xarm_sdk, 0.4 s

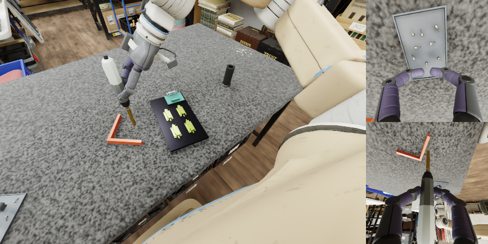R 425 -104 259, 20 57 -79, -93 36 2, 20, tips 0 -18 146, 0 18 146. L 468 332 28, 0 0 -100, 64 77 0, 10, tips 0 14 130, 0 -13 131. Base. Head -37 52. Camera 91 -45 518, 49 -37 -79, -60 -80 0
right.set_servo_cartesian([425.5, -103.6, 258.7, 178.3, 37.4, -112.1])
right.set_gripper_position(133)
right.move_thumb(0.0, -18.0, 145.5)
right.move_index(0.0, 18.3, 145.7)
left.set_servo_cartesian([467.6, 331.7, 27.8, 180.0, 0.3, 140.2])
left.set_gripper_position(65)
left.move_thumb(0.0, 13.5, 130.2)
left.move_index(0.0, -12.8, 130.8)
base.move(0.0, 0.0, 0.0)
head.move(-37.0, 52.0)

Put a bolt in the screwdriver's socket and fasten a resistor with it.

right.set_servo_cartesian([425.4, -103.6, 259.4, 178.3, 37.4, -112.1])
right.set_gripper_position(34)
right.move_thumb(0.0, 14.5, 128.2)
right.move_index(0.0, -27.2, 113.1)
left.set_servo_cartesian([467.8, 331.4, 25.0, 180.0, 0.4, 140.7])
left.move_index(0.0, -12.6, 131.2)
base.move(0.0, 0.3, 0.0)
